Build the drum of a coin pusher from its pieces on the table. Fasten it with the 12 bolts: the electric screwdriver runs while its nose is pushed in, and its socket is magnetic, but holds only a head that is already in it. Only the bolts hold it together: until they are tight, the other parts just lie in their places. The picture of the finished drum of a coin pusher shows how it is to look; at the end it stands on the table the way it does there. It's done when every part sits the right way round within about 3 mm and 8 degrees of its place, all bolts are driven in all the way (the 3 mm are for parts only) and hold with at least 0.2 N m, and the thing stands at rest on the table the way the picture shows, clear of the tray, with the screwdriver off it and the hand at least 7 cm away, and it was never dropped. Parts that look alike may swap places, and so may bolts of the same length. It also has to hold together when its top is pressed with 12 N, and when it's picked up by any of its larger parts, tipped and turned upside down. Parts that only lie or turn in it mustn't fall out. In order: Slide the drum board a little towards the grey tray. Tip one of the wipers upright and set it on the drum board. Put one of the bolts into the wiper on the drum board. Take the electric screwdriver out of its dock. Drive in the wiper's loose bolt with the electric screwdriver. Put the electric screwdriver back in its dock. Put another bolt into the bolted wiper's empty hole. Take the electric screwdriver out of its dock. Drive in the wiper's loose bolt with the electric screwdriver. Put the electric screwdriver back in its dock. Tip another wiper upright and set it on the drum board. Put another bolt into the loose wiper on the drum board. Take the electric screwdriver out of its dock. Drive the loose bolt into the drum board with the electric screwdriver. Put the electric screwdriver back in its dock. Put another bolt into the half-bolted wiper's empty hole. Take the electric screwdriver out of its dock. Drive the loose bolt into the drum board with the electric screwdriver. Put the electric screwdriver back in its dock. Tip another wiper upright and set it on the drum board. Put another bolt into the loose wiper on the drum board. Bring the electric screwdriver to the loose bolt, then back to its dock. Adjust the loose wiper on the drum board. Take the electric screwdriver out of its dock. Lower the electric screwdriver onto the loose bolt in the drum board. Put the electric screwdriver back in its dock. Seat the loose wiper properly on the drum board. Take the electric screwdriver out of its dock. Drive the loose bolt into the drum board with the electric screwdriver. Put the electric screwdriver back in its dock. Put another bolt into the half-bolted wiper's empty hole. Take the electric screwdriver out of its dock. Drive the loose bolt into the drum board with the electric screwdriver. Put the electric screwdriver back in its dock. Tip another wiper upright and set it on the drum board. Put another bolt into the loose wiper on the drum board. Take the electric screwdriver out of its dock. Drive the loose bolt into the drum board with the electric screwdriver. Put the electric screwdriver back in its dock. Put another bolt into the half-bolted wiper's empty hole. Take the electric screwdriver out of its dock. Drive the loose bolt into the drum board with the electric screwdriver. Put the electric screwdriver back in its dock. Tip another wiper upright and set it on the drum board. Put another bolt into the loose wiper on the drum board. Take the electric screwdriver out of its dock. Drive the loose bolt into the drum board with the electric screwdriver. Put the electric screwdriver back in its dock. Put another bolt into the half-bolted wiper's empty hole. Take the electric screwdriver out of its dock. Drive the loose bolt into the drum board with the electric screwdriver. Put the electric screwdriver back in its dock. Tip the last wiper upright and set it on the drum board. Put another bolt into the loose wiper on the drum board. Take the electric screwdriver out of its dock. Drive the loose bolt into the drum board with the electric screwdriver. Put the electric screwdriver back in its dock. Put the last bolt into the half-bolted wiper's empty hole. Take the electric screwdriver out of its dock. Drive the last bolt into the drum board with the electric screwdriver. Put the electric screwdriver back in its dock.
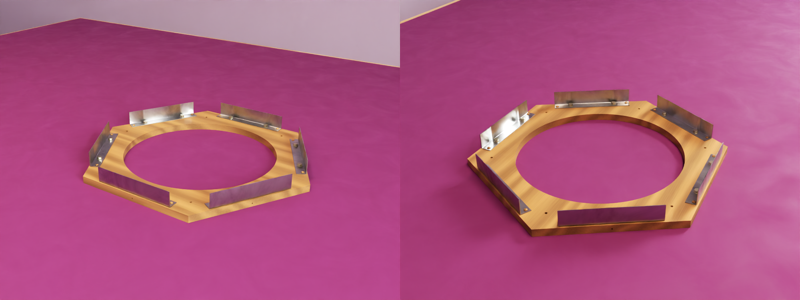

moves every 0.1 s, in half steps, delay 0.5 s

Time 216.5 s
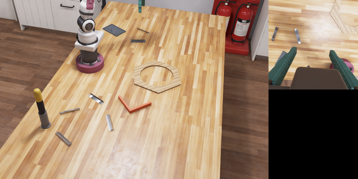C542 R515704659501600499475500403080

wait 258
R501500498
R499506488500502500500
R497516474500506500470
R495534454498516499500
R495552436497530501500
R494564424497540501500
R492570419497546501500
R493572417496548500500
R492572419496548500500
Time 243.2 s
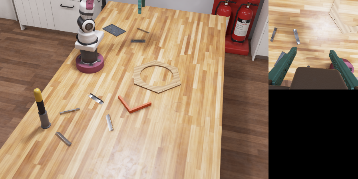C542 R514707655501600500472500404076

R492572419498550499500
R495572418498550499500
R495574418498552499500
R493574417498552499500
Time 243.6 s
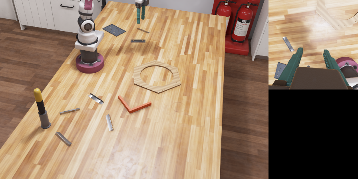C542 R513720640500600499446499416050

R492574419498552499500
R494576420498552499500
R494576420499552497500
R493574421499550497500
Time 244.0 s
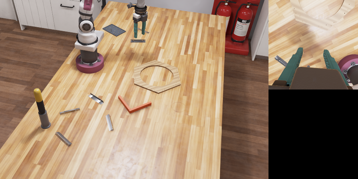C542 R511735623499600499421498439050

R493568430496542498500
R494558442496530498500
R497544459496518498500
R499530475
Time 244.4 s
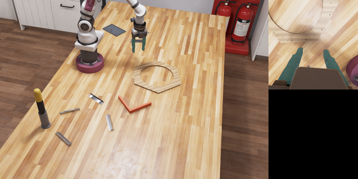C542 R510751607498600500404498472050

R500516487
hold
R501502498
hold
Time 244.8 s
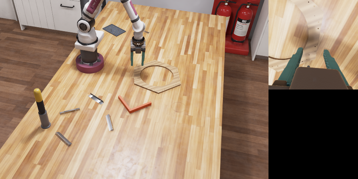C542 R508764594499600501400499498050

hold
hold
hold
hold
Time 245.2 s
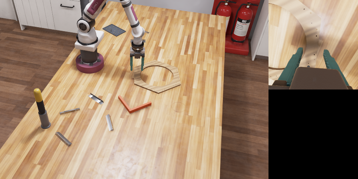C542 R508767592500600500400500500050

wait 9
R501512498
R504528497
R504540497
R503542499
R500534500
R500524500
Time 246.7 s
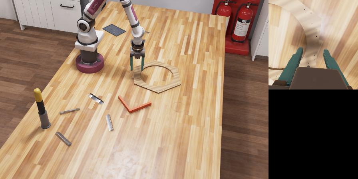C542 R508768591500600499400500500050

R500512500
hold
hold
R500500500500500500460
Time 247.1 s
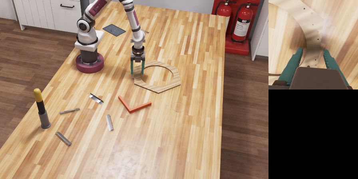C542 R509776591499600500400499500050

R500500500500500500460
R500500500500500500460
R500500500500500500460
R500500500500500500490
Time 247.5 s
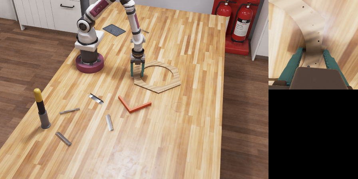C542 R509778591500600500400500500050

R500500500500500500490
R500500500500500500490
hold
hold
hold
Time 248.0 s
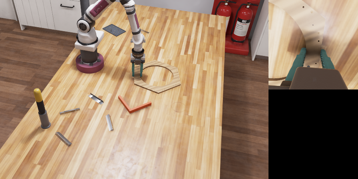C542 R509778591500600500400500500034

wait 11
R496500503
R487500509500502500500
R474500517
R463500522502504501500
R457500526502504501500
R459500525500504500500
R467500522500504500500
R477500516
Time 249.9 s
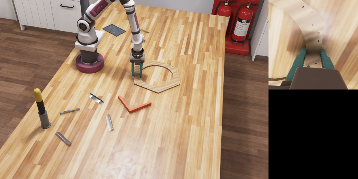C542 R507778592500600499400500501034

R484500510
R493500506502500501500
R496500503
hold
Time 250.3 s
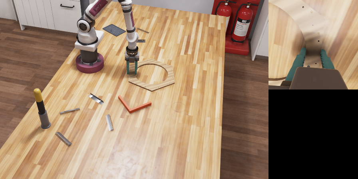C542 R499778597500600499400500504034

hold
hold
hold
hold
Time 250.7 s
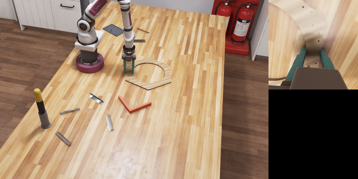C542 R496778599500600500400500505034

hold
hold
hold
hold
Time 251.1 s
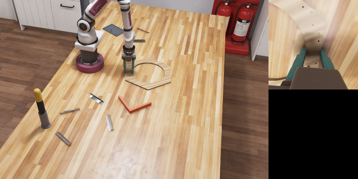C542 R496778599500600500400500505034

hold
R500500500500500500515
R500500500500500500511
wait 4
R500496500
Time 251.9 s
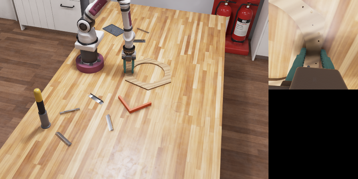C542 R496778599500600500400500505034

R500486500
R500476500
R500468500
R500466500
R500470500
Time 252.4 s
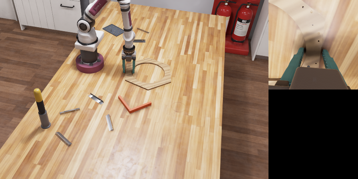C542 R496778599500600500400500505045

R500480500
R500490500
hold
hold
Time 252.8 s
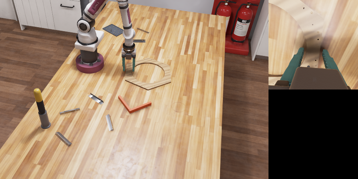C542 R496773599500600500400500505045

hold
hold
hold
hold
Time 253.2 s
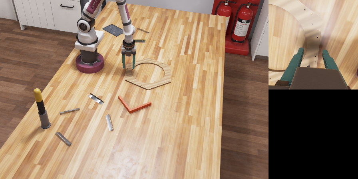C542 R496769599500600500400500505045

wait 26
R500500496
R504496482
R505490461500506500500
R499488433500524500500
R487490410500544500525
R473492399497562501500
R460494397496572503500
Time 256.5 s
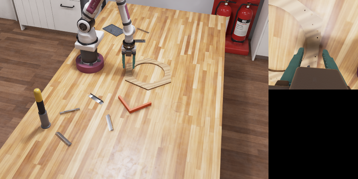C542 R496769598500600500400500505045

R451496402496578503500
R443496405497580501500
R439496409497580501500
R434498416496578503500
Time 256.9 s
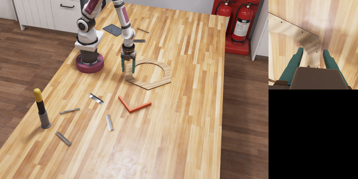C542 R494766581500600501405500532063

R431500421496578503500
R427500426498580504500
R420502431498580504500
R416504438498576504500
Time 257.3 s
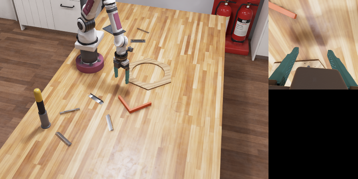C542 R483766562501600502436499577070

R418506454496564503500
R423508470496548503500
R443510491498526504500
R461510504
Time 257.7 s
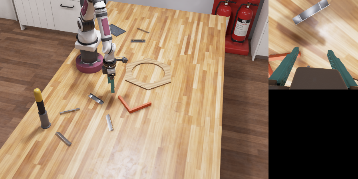C542 R469766547501600502487499599070

hold
R493502501
hold
hold
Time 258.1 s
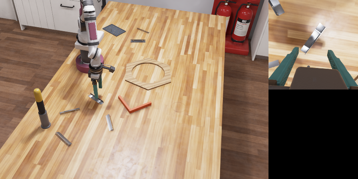C542 R454767541501600501521499598070

hold
hold
hold
hold
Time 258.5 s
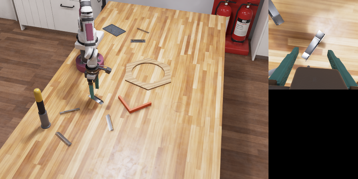C542 R452768541500600500522500598070

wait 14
R501502498500504500460
R501508494500516500460
R499514488500528500460
R497520483500536500470
R499522484500536500500
R501520489498524499500
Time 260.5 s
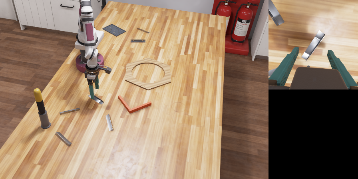C542 R452768541500600500522500598070

R500518496497512501500
R500518500
R500516500500500500500
hold
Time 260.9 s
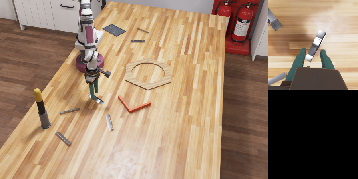C542 R452771539500600501541499591026

R500504500
hold
hold
R501504503
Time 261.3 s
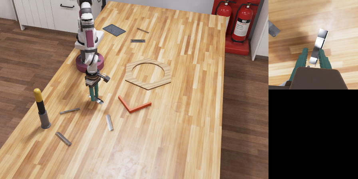C542 R452775538500600500549500587026

R503504504
R505506504
R505506504
R505506504
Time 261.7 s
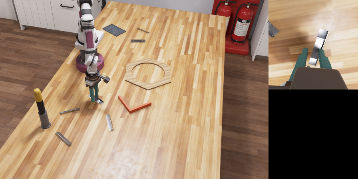C542 R452775538500600500549500587026

R505506504
R505506504
R503506504
R503506504
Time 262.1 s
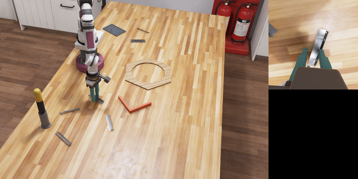C542 R453776539500600500549500587027

R503506504
R501500503
R499494502500504500500
R500492504500514500500
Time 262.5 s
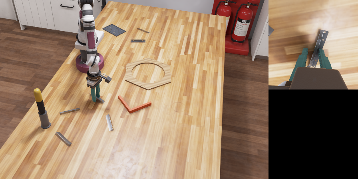C542 R454777540500600500548500587026

R503494508500524500500
R504498511500528500500
R502502510500526500500
hold
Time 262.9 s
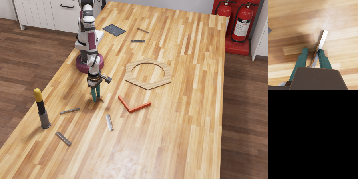C542 R454777540500600500549500587026

hold
hold
hold
hold
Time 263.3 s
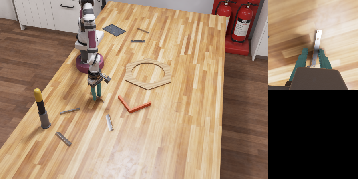C542 R455777542500600500564500577026

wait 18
R498500499500500500474
hold
hold
hold
hold
R500488500
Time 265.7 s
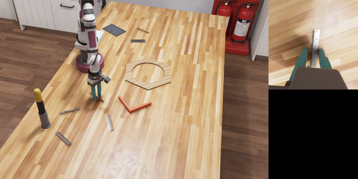C542 R454777542500600500565500576020

R500470500
R516458499500490500500
R539460496500476500500
R549470499502458501500
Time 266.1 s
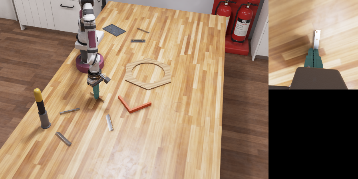C542 R454777542500600500565500576000

R544482505502440501500
R536490513501428498500
R531494515501424498500
R528496515501424498500
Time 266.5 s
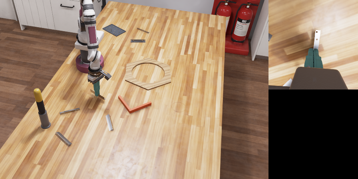C542 R458770542500600499559500581000

R525496516500424500500
R525496518500424500500
R524498520501424498500
R524498520501424498500
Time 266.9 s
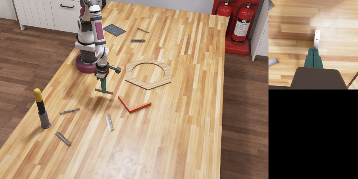C542 R465767544500600500516500599000

R522496519503424499500
R521496521502424501500
R521498521500424500500
R521500521500424500500
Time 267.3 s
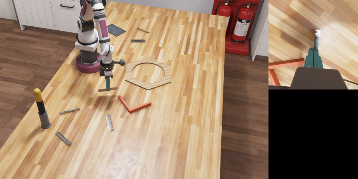C542 R470766547499600500462500593000

R521498521501424498500
R518498522503426499500
R518498524502426501500
R518498524500424500500
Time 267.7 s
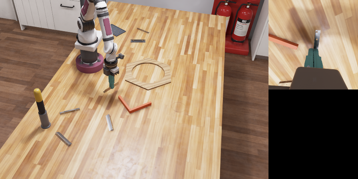C542 R474766551499600500420500559000

R519498525501424498500
R519498525501424498500
R517500526500424500500
R517500526500424500500
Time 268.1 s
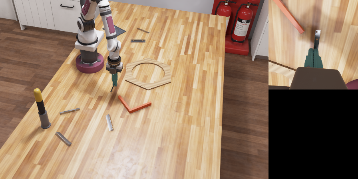C542 R478765556499600500400499510000

R517500526502424501500
R516498527502426501500
R516500527500426500500
R516500527501424498500
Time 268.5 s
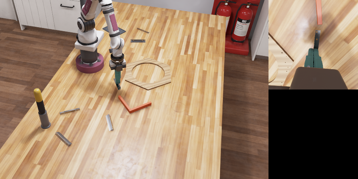C542 R482765560500600499410499456000

R516500527503424499500
R515500529502424501500
R513502528500424500500
R512500530501426498500
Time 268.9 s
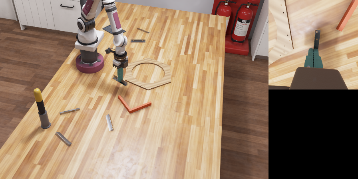C542 R486765565499600499440499420000

R512500530501426498500
R511500532500424500500
R511502532500424500500
R511502534502424501500
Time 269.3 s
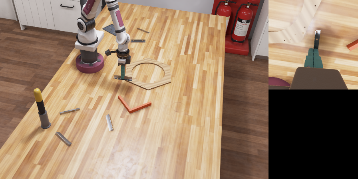C542 R489765571499600499497499400000

R511502534503426499500
R510502536501424498500
R508502535501424498500
R506502538502424501500
